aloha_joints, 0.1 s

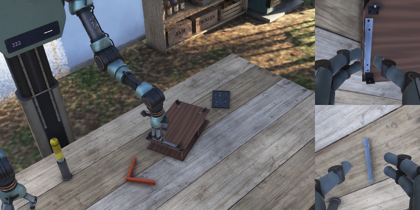R joints 16 15 72 14 -89 109, 503 -350 899, 0 0 -100, -40 -92 0, 50, tips 0 -34 146, 12 33 146, -12 33 146. L joints 26 3 59 -6 -88 -70, 538 294 893, -5 14 -99, -35 92 15, 16, tips 0 17 146, 12 -16 147, -12 -16 147. Torso joints 907. Base. Camera 1497 -384 2012, -64 45 -63, 62 78 -8
[0.452, 0.048, 1.034, -0.099, -1.539, -1.221, 0.13, 0.000, 0.017, 0.146, 0.012, -0.016, 0.147, -0.012, -0.016, 0.147, 0.287, 0.255, 1.262, 0.246, -1.556, 1.903, 0.39, 0.000, -0.034, 0.146, 0.012, 0.033, 0.146, -0.012, 0.033, 0.146, 0.907, 0.000, 0.000, 0.000]

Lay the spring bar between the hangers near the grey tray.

[0.454, 0.048, 1.030, -0.100, -1.537, -1.221, 0.13, 0.000, 0.017, 0.146, 0.012, -0.016, 0.147, -0.012, -0.016, 0.147, 0.270, 0.267, 1.265, 0.260, -1.543, 1.849, 0.39, 0.000, -0.034, 0.146, 0.012, 0.033, 0.146, -0.012, 0.033, 0.146, 0.907, 0.000, 0.000, 0.000]
